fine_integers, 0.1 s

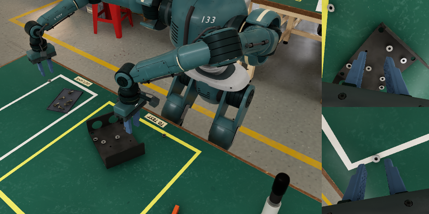R 354 -615 58, -1 0 -100, 98 -17 -1, 30. L 428 -20 121, 0 0 -100, 100 7 0, 30. Base. Camera 964 536 867, -59 -47 -65, -62 79 -1
35371,-61494,5765,-24036,-20157,75,3029,42818,-1997,12065,21411,22946,26,3041,0,0,0

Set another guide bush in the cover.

35379,-61504,5751,-24043,-20160,75,3029,38539,-270,12165,21007,23316,27,3041,-9,0,0
